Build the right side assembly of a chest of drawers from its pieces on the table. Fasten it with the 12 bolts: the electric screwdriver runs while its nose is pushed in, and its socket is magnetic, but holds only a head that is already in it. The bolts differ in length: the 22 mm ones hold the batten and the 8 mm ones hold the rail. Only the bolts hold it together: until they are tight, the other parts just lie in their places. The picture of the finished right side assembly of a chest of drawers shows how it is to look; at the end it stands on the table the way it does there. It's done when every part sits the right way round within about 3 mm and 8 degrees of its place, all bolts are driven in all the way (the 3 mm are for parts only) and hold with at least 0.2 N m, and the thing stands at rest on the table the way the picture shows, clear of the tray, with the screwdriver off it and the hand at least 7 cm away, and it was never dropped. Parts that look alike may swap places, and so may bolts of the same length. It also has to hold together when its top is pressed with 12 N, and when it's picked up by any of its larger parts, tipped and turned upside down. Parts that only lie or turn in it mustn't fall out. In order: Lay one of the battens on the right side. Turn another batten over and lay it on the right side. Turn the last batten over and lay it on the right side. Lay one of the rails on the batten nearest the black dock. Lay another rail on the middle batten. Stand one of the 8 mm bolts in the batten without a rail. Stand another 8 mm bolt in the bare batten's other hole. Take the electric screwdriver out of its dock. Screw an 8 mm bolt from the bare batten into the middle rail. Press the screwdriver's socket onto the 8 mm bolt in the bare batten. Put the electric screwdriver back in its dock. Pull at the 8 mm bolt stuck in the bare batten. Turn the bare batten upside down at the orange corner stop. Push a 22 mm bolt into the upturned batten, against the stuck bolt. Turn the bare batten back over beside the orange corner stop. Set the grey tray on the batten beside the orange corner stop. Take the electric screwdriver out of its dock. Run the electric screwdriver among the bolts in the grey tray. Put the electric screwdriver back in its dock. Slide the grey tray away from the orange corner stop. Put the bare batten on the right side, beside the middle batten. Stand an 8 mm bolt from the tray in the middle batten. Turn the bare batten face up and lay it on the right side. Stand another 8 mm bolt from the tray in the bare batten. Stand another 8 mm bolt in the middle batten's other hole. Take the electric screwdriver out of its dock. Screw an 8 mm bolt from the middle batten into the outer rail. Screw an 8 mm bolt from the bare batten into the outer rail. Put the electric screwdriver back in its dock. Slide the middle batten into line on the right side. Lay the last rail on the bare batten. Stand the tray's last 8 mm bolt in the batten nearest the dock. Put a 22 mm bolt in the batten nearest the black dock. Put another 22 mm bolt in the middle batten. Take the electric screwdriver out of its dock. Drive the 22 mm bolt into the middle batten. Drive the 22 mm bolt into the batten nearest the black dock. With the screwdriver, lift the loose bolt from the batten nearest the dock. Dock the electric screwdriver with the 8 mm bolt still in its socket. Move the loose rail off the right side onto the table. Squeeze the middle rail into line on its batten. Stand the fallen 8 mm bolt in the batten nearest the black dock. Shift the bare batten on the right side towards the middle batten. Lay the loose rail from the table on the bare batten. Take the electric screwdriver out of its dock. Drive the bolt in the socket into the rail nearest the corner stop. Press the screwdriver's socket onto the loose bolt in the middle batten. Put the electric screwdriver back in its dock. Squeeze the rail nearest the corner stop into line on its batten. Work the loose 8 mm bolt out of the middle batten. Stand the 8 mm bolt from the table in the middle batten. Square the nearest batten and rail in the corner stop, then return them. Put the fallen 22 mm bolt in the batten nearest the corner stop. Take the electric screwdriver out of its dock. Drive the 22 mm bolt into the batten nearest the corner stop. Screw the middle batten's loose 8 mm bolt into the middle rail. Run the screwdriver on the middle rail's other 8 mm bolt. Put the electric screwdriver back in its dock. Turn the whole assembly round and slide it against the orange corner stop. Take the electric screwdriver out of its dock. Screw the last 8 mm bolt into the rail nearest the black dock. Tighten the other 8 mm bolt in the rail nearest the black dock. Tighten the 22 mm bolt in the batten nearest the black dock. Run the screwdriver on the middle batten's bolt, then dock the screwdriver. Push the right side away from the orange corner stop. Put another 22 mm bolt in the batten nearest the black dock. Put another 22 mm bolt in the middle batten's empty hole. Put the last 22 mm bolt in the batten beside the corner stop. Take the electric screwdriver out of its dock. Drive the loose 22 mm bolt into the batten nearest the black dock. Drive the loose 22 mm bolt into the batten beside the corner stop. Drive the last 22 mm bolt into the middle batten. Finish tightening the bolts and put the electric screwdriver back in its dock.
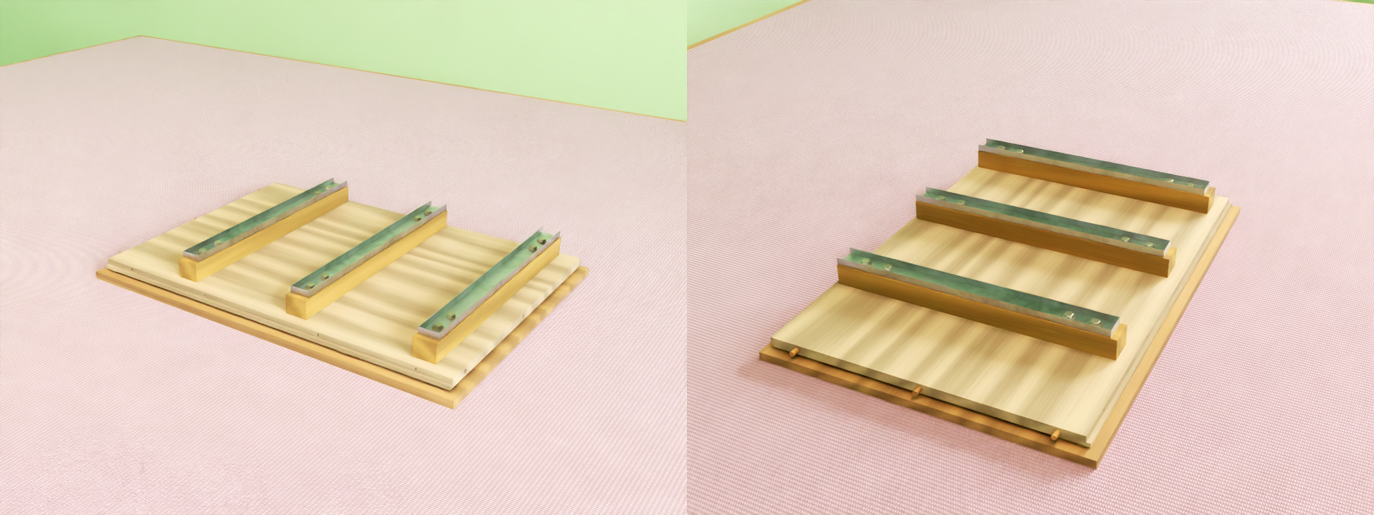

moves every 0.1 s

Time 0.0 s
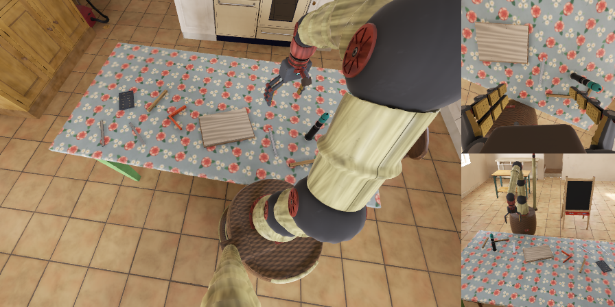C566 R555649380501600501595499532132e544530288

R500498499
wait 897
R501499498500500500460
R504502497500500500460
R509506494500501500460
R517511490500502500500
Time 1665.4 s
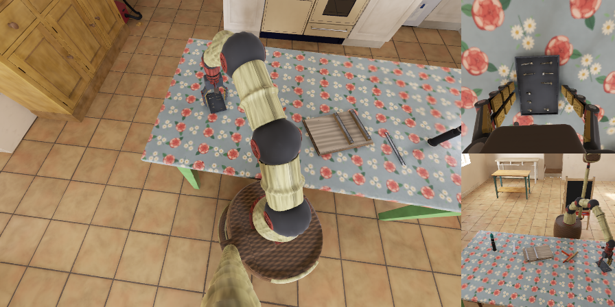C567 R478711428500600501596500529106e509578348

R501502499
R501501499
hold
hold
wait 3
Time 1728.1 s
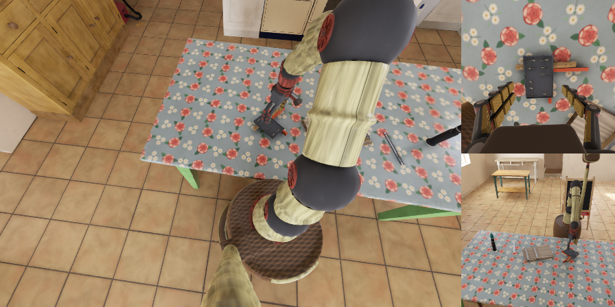C566 R554685384497600498573504568107e548541313

B488478500
B485471501
B481465501
B478459500
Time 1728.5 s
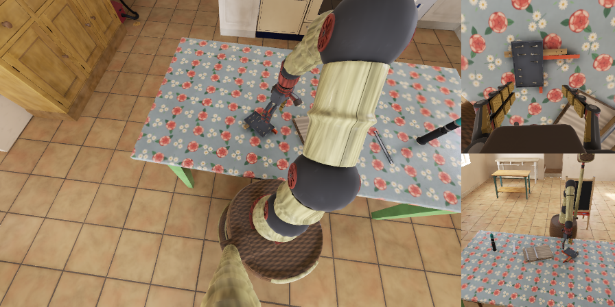C566 R554685384497600498573504568107e548541313

B476455500
B475451501
B473449501
B472448500
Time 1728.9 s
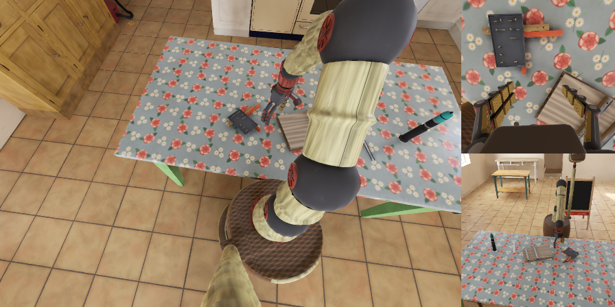C566 R553686384497600498573504568107e544541314

B472448500
B473449501
B475452501
B477455500
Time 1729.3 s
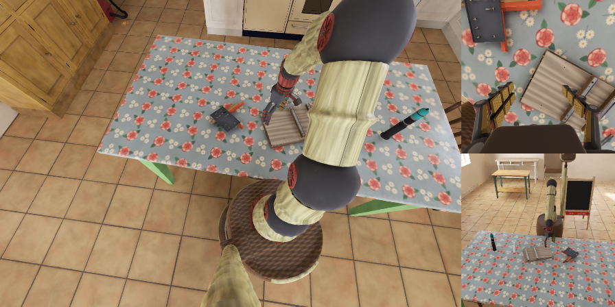C566 R553686385497600498573504568107e544541314

B479460500
B481465501
B485471501
B488478500
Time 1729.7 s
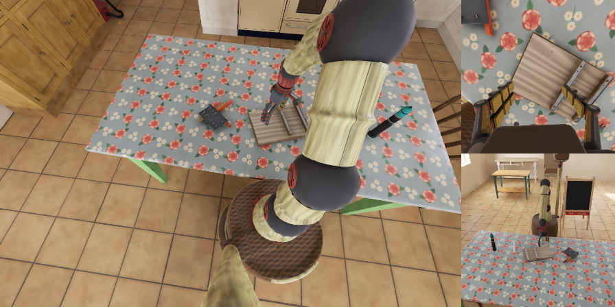C566 R552686385497600498573504568107e545541314

B492486500
hold
hold
hold
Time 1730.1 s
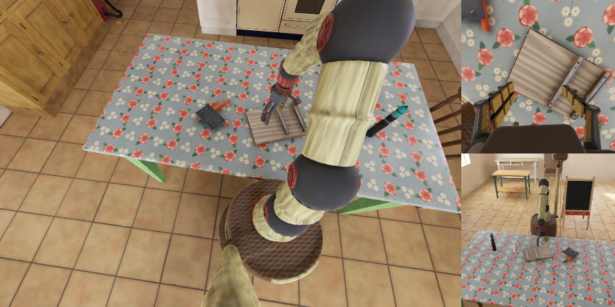C566 R553686385497600498573504568107e547541313

hold
hold
hold
hold
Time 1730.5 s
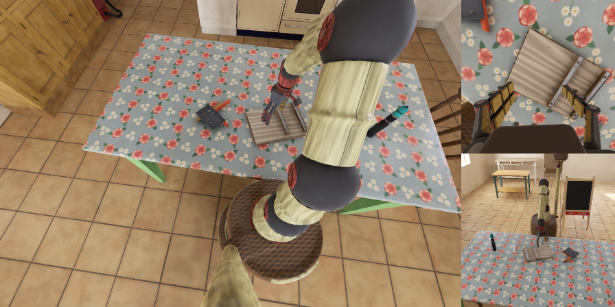C566 R553686385497600498573504568107e547541313

hold
hold
hold
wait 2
R500496499
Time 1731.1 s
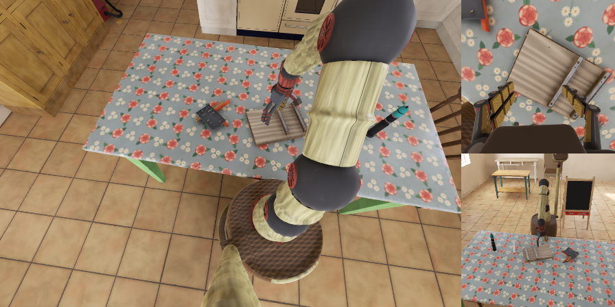C566 R553686385497600498573504568107e547541313

R500493499
R504488499500501500500
R509483497500503500460
R517480496500507500460
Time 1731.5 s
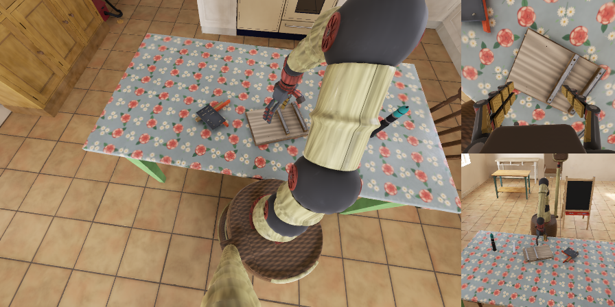C566 R556680384497600498575504566107e548540311

R526480494500512500460
R537482492500516499500
R546484490500519499500
R550485489500521499460
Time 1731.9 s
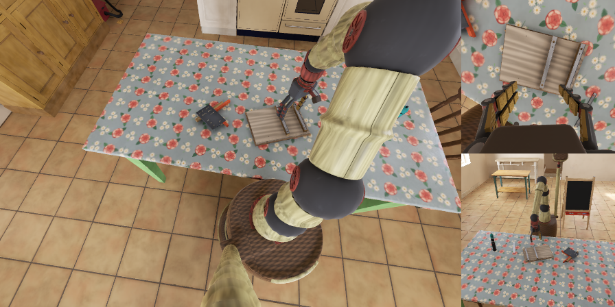C566 R573673381496600499589504545090e553537305

R550486490500522499461
R550487490500522498500
R551488489500522498500
R551487489500523499500
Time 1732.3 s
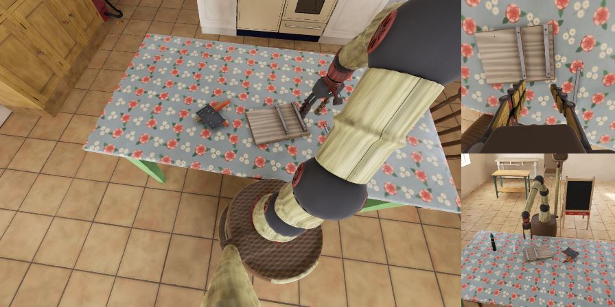C566 R595668377497600501599503514055e559536302

R550486489499523499500
R550485489499522498500
R550485491500522498500
R550486491500522498500
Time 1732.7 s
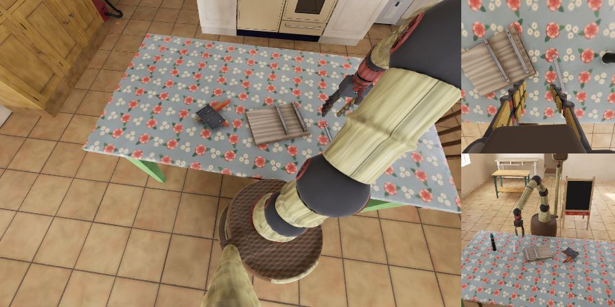C566 R616663373497600502598503480055e566536300

R550488490499522498500
R551487491499522499500
R552487492499522499500
R551486491500522498500
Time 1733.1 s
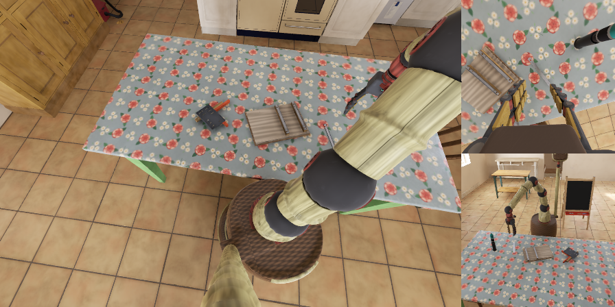C566 R638658370498600501586502450055e575539301

R550486490500522498500
R549486491499522499500
R550486494499522499500
R551486500499522498500
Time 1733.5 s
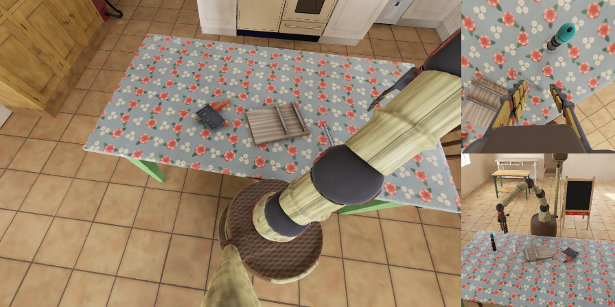C566 R657653367499600501569501427055e585543302

R551487505500522498500
R550488510500522499500
R548489514500522499500
R543490515499519499500
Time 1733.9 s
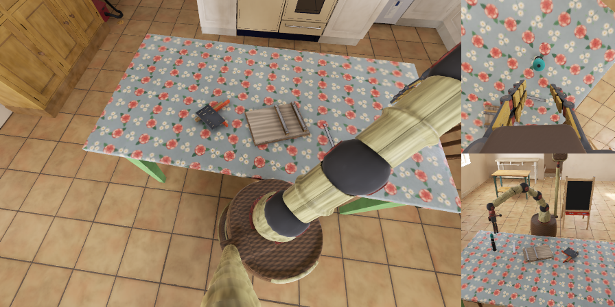C566 R681648372500600500538500407055e598553308

R535491513500516499500
R524492508500512499500
R515493504500508499500
R507495501
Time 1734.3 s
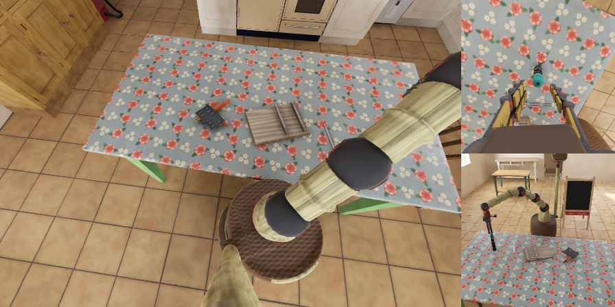C566 R690646375500600500522500403055e606562313

hold
R499499499501500499500
R499499499
hold
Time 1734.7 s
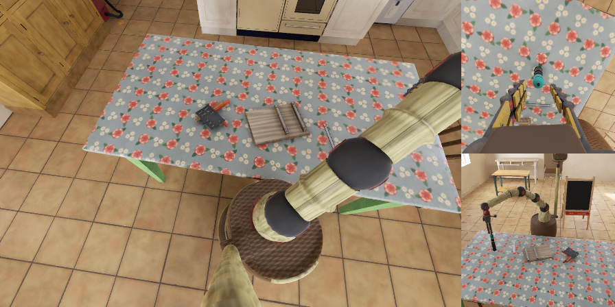C566 R691646376501600500522500403055e607562313

hold
hold
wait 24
R499500498
R499502498
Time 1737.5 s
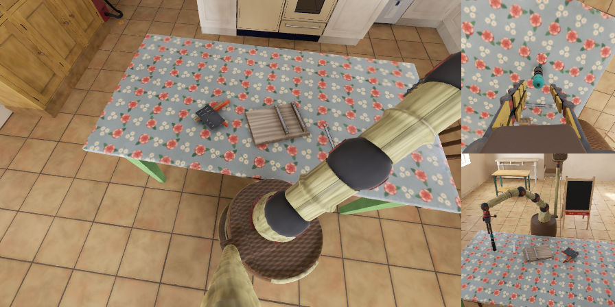C566 R691646376501600500522500403055e607562313

R498506497
R497510497
R497516498
R498520499
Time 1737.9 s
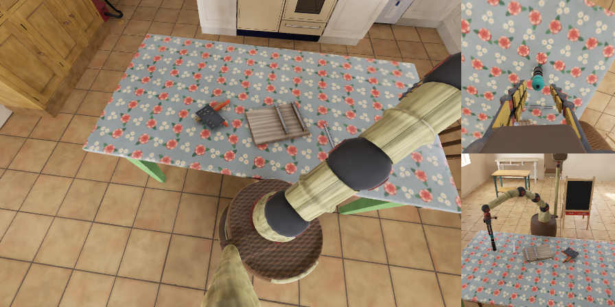C566 R690652375501600500522500403055e607562313

R498525499
R499527499
R498529499
R498529498
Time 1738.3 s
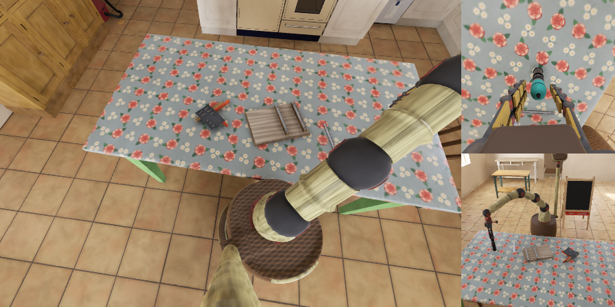C566 R690665375501600500522500403055e608565314

R498528498
R499526498500500500490
R499523498
R500518498
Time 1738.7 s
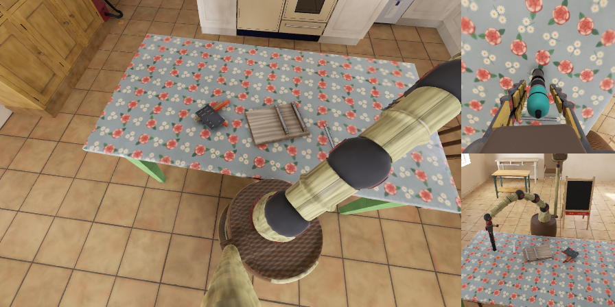C566 R690676375500600500522500403053e610569316

R499512497
R499508498
R499504499
R499501499
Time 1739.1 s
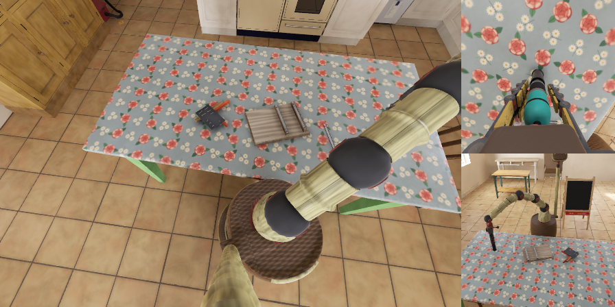C566 R690680375501600500522500403045e611571317

hold
R499498498500500500460
R499498499500500500460
R500498499500500499460
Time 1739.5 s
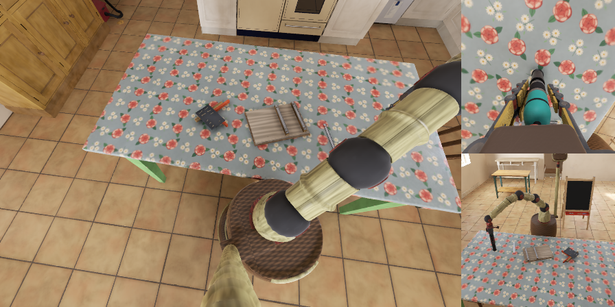C566 R690680375501600500522500403040e611571317

R500498499500500499460
R499498498500500500464
hold
hold
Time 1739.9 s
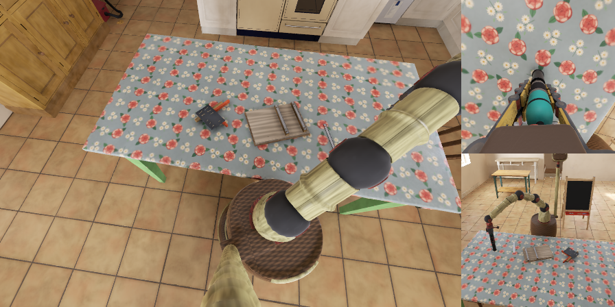C566 R690680375501600500522500403034e611571316

hold
hold
R499499498500500500500
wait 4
R499498498
R500497498
R500494497
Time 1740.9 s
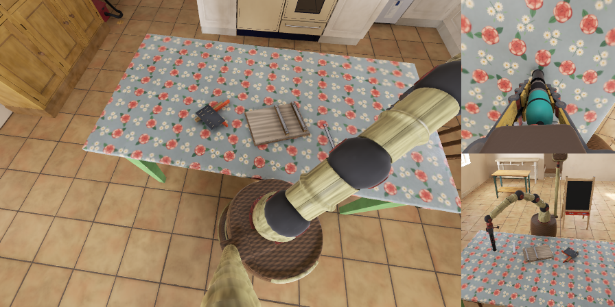C566 R690680375501600500522500403034e611571316

R500491497
R499486497
R499479498
R500473500
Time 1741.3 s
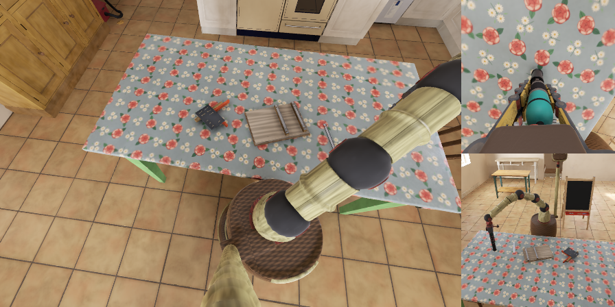C566 R689676374501600500522500403034e610569315

R501470500
R500469499
R500465498
R499462498
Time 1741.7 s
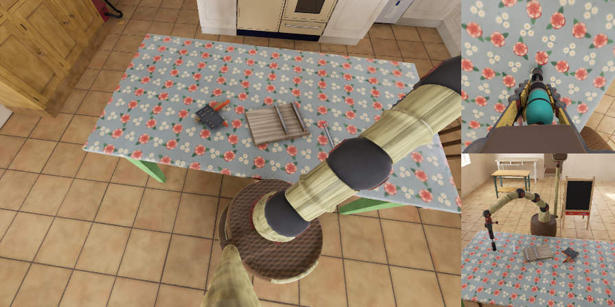C566 R690664375501600500522500403034e608565314

R499462498
R500465499
R500471500
R500479500
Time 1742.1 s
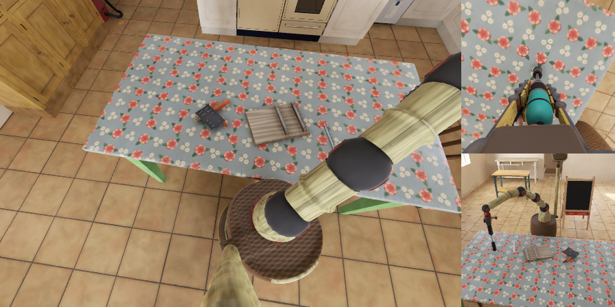C566 R690650375501600500522500403034e606562313

R500485499
R500489499
hold
hold
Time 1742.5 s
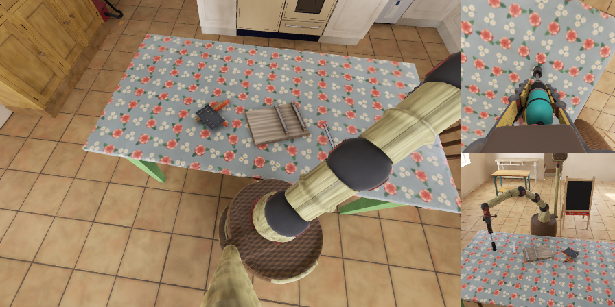C566 R690646375501600500522500403034e606561313

hold
hold
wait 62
R497496498
R494494498
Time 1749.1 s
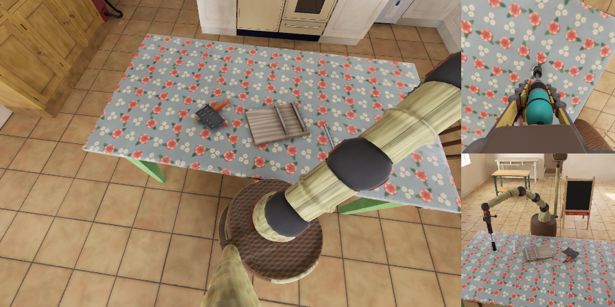C566 R690646375501600500522500403034e606561312

R486493500500499500500
R477494501
R467496502500498500500
R458497503500497500500
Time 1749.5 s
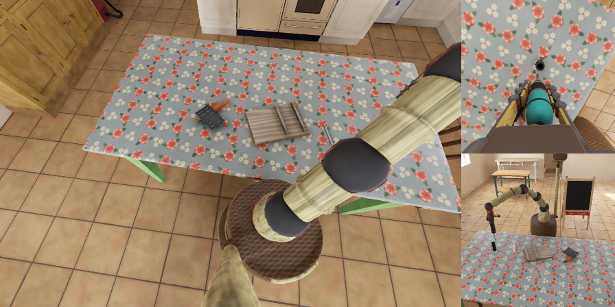C566 R679645376501600500525500403034e599555311

R450499502500497501500
R447500502500497501500
R446501502500496501500
R445501503499496501500
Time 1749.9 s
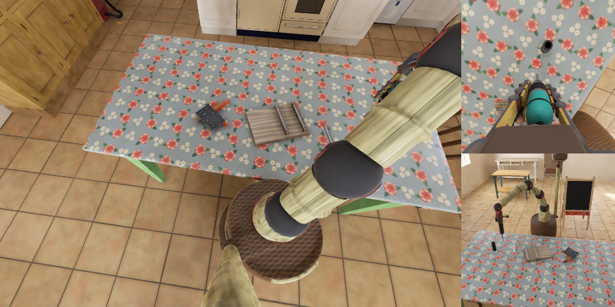C566 R657647377501600500530500405034e587546308

R444501504499497502500
R444501505500497502500
R445501505500497501500
R445500505500497501500
